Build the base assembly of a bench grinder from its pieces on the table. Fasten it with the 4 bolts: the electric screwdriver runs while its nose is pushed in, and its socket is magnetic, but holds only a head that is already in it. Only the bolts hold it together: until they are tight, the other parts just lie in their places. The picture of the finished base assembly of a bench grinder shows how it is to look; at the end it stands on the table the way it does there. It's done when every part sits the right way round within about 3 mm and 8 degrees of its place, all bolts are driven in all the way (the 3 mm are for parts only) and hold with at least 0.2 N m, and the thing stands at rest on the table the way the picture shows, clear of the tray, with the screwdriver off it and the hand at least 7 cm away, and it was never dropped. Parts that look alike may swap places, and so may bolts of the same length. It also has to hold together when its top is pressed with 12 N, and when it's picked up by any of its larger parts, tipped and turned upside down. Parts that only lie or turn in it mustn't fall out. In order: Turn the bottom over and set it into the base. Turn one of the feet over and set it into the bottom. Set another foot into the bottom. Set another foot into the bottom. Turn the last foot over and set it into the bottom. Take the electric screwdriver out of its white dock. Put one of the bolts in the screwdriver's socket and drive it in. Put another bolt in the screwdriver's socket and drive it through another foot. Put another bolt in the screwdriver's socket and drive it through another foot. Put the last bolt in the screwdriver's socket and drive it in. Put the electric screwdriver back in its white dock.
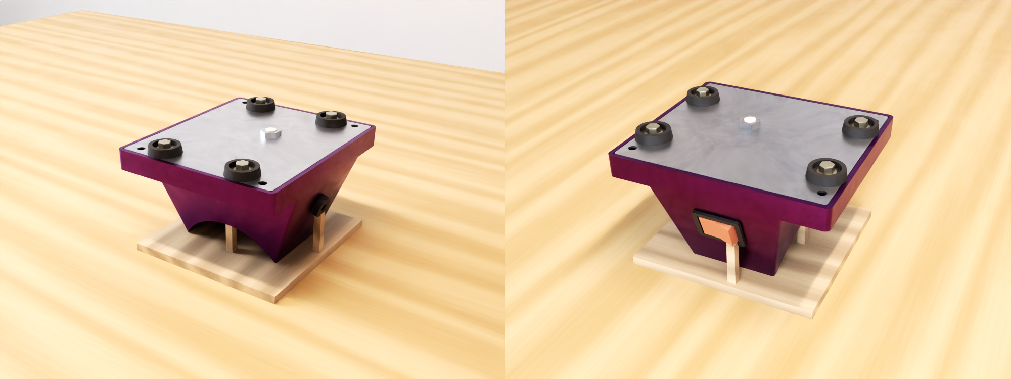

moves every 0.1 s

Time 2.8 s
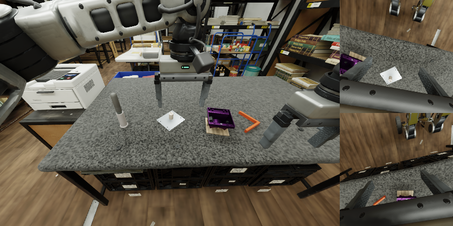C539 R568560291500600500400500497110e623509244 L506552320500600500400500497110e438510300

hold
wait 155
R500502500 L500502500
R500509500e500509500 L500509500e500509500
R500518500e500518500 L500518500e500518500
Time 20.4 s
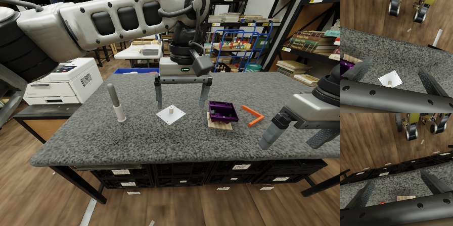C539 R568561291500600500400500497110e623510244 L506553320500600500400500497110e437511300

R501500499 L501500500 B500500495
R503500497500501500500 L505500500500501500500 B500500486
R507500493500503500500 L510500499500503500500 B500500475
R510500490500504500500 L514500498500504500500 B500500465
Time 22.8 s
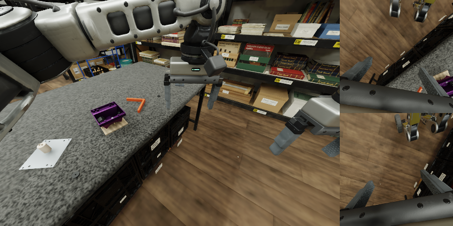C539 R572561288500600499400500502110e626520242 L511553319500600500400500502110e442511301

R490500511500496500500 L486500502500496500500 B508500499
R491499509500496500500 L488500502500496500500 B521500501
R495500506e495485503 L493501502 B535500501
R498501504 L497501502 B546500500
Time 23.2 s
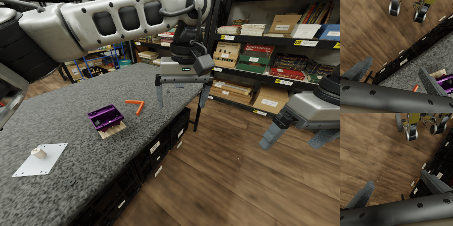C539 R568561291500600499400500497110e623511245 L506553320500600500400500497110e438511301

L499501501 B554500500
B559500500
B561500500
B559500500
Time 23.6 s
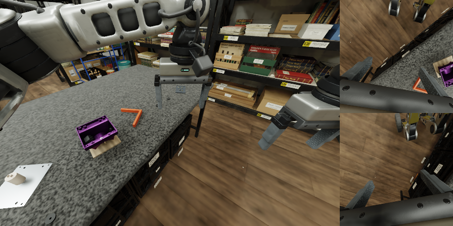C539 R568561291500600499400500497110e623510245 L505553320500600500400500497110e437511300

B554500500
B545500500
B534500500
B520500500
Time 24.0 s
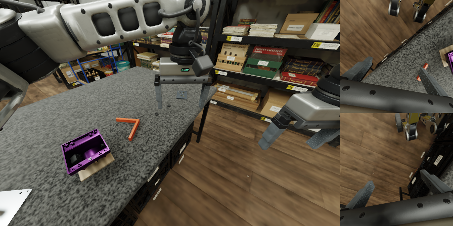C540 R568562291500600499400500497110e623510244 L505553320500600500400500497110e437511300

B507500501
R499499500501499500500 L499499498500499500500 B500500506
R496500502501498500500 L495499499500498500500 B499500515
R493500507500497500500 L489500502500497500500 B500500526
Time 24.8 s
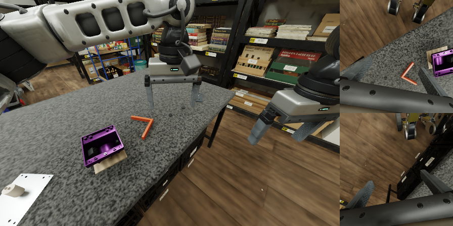C539 R563562296500600499400500490110e618502250 L499553320500600500401500490110e431511300

R490500508500496500500 L486500500500496500500 B500500567
R491500508500497500500 L488500500500497500500 B500500572
R493500506500498500500 L491500499500498500500 B500500576
R494499504501498500500 L493500499500498500500 B500500578
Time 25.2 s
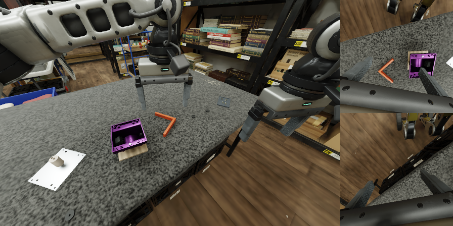C539 R559562299500600499401500486110e614497254 L493553320500600500401500485110e426512299

R496500503 L495500500500498500500 B500500579
R497500502500499500500 L496500500 B500500579
B500500578
R500500500 L501500500 B500500575
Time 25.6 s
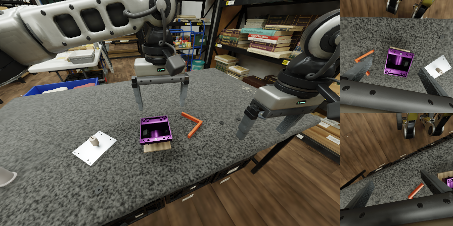C539 R557561300500600499401500484110e613496256 L492553320500600500401500483110e424512299

R502500498 L503500500500501500500 B500500571
R505500496500501501500 L505500500 B500500566
R506500495500502501500 L507500500500502500500 B500500560
R507500495500503500500 L510500500500503500500 B500500552
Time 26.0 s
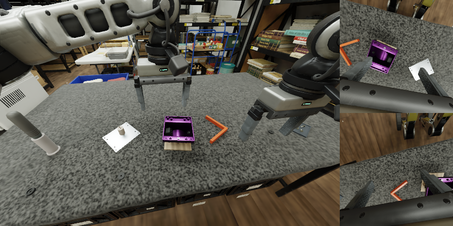C539 R559561299499600499401499485110e615498254 L494553320500600500401500485110e426512299

R509500494500504500500 L511500500500503500500 B500500543
R510500492500504500500 L513500500500503500500 B500500534
R511500491500504500500 L514499500500504500500 B500500525
R511500491500504500500 L515500500500504500500 B500500515
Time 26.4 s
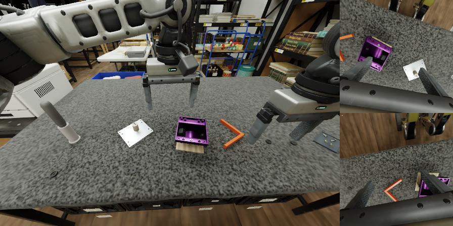C539 R563561296500600499400499491110e618502250 L499553320500600500400500490110e431512300

R512500490500504500500 L516500500500504500500
R511501490500504500500 L515500499500504500500
R508500492500503500500 L511500499500504500500
R504500495 L506500499
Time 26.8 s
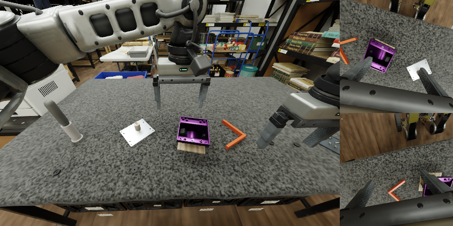C539 R567561292499600499400499497110e622509245 L505553320500600500400500496110e437512301

R502500498500501499500 L502500500
hold
hold
hold
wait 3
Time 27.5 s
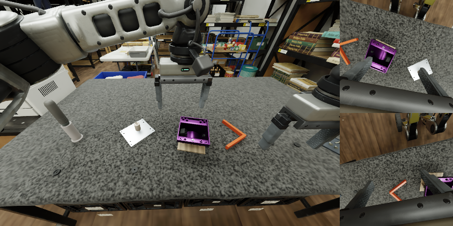C539 R568561291500600499400500497110e623510244 L506553320500600500400500497110e437512301

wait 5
L496503502500498500500
L491507505500496500500
L483514511500492500500
L476520516500488500500
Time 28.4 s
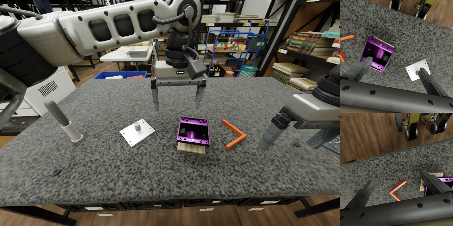C539 R568561291500600499400500497110e623510244 L502556322500600500400500490110e434513301

L470526520500485500500
L467529522500484500460
L465530524500483500460
L466530525500482500460
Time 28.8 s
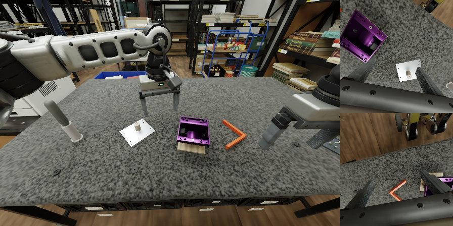C539 R568561291500600499400500497110e623510244 L488568331500600500406500467080e423520301

L465531525500482500470
L464532524500482501500
L464532523500482501500
L465531522501482500500
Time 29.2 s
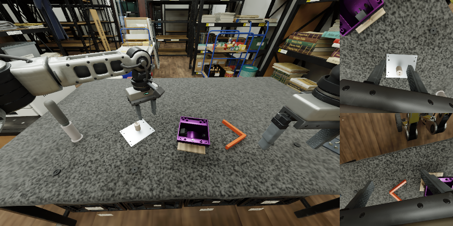C539 R568561291500600500400500497110e623510244 L472582342500600499418499442050e415527299

L466528521501483500500
L468526520500484500500
L474522517500487500500
L480517513501491500500
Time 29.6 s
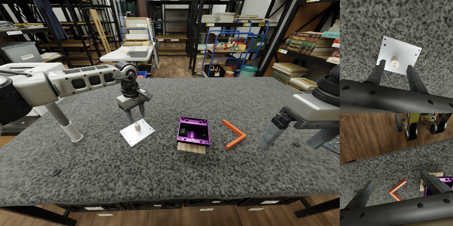C539 R568561291500600499400500497110e623510244 L459594350500600499434500425050e410533297

L489509508501495500500
L495504504500498500500
hold
hold
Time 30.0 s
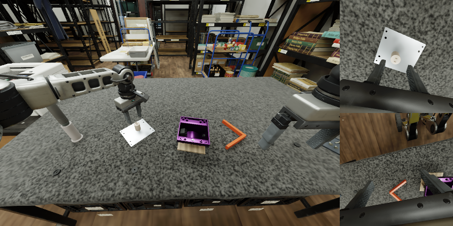C539 R568561291500600499400500497110e623510244 L455596353500600500438500422050e410535297

hold
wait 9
L500501500
L500503500501499500500
L500507500502499500500
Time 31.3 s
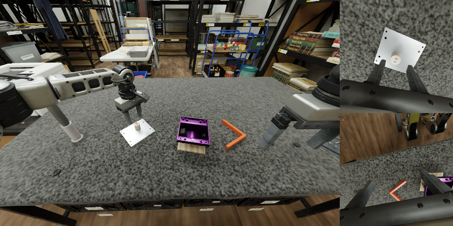C539 R568561291500600499400500497110e623510244 L456597353500600500438500421050e410535297

L500511500503500500500
L501515500504500500500
L501517500503500500500
L501518501
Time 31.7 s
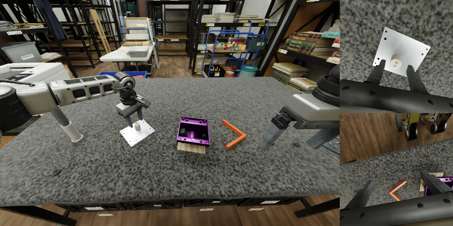C539 R568561291500600499400500497110e623510244 L456603353500600505438504421050e409538296

L501517502
L500516501
L500513501
L500509501
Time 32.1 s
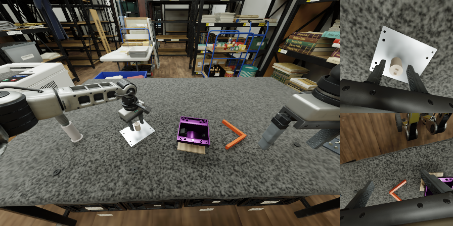C539 R568561291500600499400500497110e623510244 L456610353500600505438504421050e410541297

L500506500
hold
hold
L500499501500500500460
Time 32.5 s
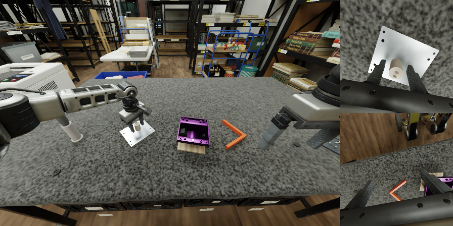C539 R568561291500600499400500497110e623510244 L456611353500600505438504421050e410542297

L500500501500500500460
L501500500500500499460
L501500500500500500490
L501500500500500500490
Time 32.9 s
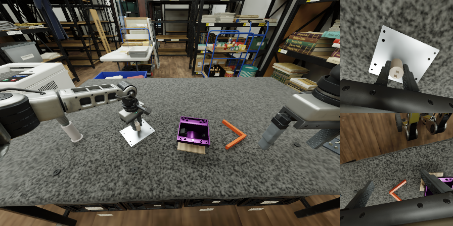C539 R568561291500600499400500497110e623510244 L456611353500600505438504421027e410542297

L500500500500500500490
hold
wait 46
R501500500500501500500
R502500500500503501500
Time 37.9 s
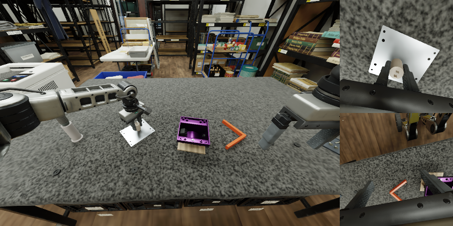C539 R568561291500600499400500499110e623510244 L456611353500600505438504421027e410542297

R503500501500504501500
R504501501500506501500e501501496
R504501502501508501500
R505501502501509502500e502504493
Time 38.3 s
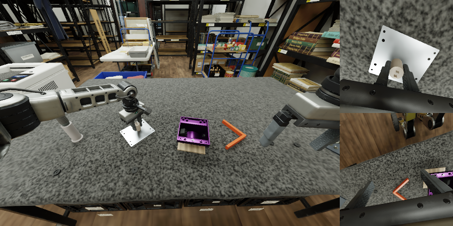C539 R570562292498600501400498509110e624512243 L456611353500600505438504421027e410542297

R506502502500510503500
R506502502500512504500e503508492
R506502502500513504500e503507492
R506503503500514504500e503509493
